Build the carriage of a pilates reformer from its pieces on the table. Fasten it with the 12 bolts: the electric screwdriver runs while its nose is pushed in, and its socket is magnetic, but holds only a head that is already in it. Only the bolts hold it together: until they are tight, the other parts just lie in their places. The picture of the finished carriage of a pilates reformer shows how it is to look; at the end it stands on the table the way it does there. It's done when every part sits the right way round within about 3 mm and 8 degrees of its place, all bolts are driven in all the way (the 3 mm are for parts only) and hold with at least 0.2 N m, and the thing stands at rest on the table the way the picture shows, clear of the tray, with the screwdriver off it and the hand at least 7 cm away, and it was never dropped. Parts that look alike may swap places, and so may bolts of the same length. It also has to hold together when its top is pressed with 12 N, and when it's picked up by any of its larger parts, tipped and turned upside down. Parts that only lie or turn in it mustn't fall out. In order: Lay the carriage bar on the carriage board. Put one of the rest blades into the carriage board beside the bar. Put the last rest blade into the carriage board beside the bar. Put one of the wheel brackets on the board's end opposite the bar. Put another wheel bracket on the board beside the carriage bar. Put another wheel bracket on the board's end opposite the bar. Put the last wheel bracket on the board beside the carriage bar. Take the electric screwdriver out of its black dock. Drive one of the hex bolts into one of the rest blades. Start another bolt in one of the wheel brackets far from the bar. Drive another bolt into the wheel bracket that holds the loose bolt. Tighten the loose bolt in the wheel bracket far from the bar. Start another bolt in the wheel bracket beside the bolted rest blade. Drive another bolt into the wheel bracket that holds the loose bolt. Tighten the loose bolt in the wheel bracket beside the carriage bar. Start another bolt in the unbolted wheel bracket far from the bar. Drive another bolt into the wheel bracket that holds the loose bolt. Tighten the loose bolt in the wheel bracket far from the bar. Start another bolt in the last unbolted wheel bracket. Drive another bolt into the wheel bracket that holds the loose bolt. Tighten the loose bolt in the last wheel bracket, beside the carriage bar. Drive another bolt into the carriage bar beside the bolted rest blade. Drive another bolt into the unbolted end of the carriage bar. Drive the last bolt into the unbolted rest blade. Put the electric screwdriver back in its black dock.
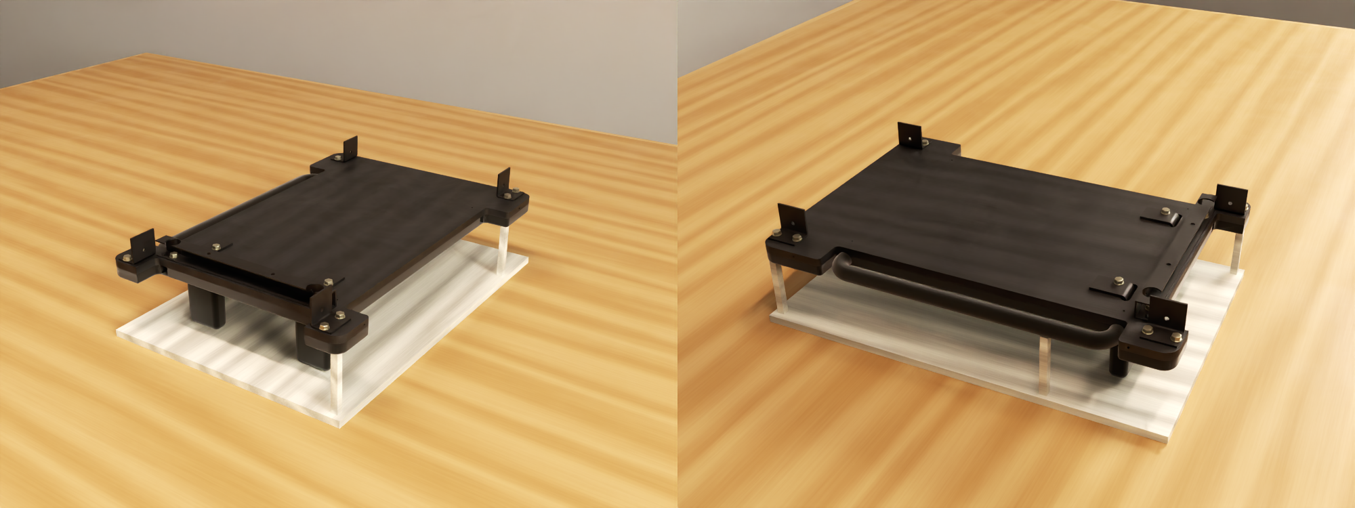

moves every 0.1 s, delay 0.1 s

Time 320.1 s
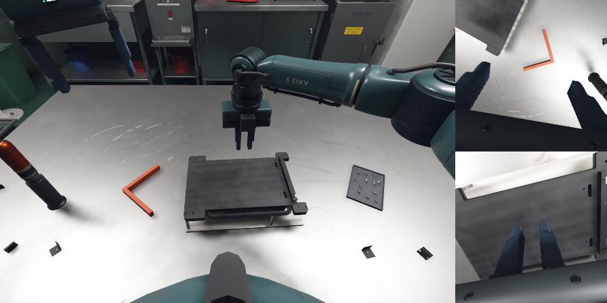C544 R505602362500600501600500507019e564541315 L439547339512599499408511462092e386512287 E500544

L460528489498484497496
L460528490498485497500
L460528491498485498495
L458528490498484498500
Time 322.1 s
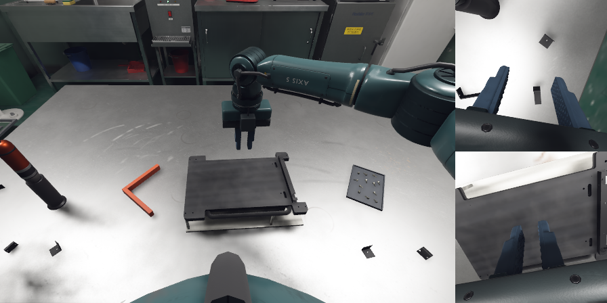C544 R505602362500600501600500507019e564541315 L346608313509599504503503400048e360542239 E500544

L457528490498486505496
L456527490498486505500
L460527491498487505500
L470528493498490504500e502499519
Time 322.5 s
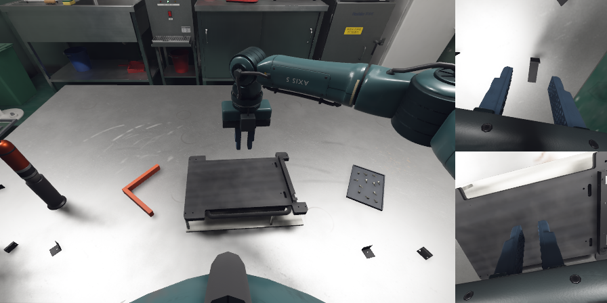C544 R505602362500600501600500507019e564541315 L327620309502600501524500403044e361542245 E500544

L483526496499494502500
L493522498
L499516499500500501503
L500508500
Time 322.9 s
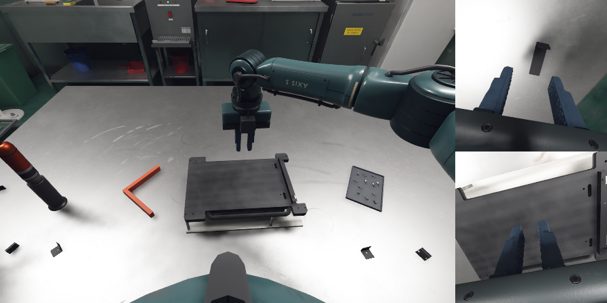C544 R505603362500600501600500507019e564541315 L323631307500600500529500404047e362544250 E500544

L501502500500500500495
hold
hold
hold
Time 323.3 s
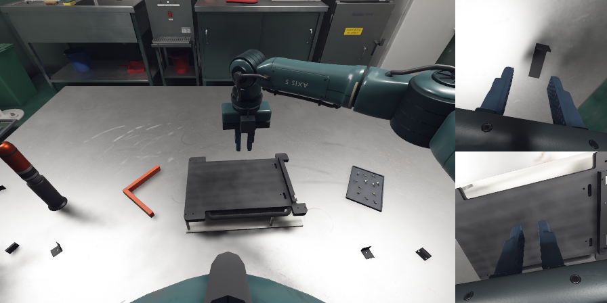C544 R505603362500600501600500507019e564541315 L323632307500600500529500404042e362544250 E500544

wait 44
L500502500500500500497
L503510499
L505517498500500500497
L505519497
